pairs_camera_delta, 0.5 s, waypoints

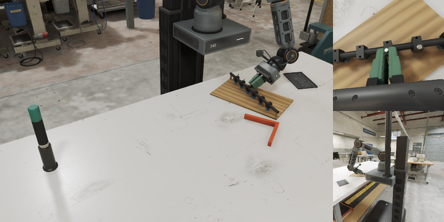R 379 -117 1375, -75 66 9, -37 -53 76, 6. Base. Camera 732, -1 -82 -57

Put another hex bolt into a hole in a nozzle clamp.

position x=+0 y=+1 z=+1 grip=-6 | base forward=+0 left=+0 turn_left=+0.0
